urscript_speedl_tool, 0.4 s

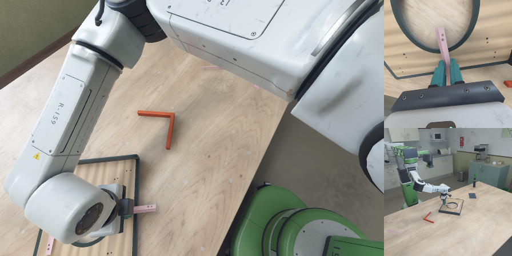R -175 499 9, 1 100 0, -11 0 99, 15. Base. Head -57 63. Camera 534, 0 89 45, 100 0 0

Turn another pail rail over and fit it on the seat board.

speedl(in_tool([-0.002, 0.000, -0.012, -0.02, 0.00, 0.00]), a=5)
rq_move(206)
set_base([0.000, 0.000, 0.000])
set_head([0.00, 0.00])
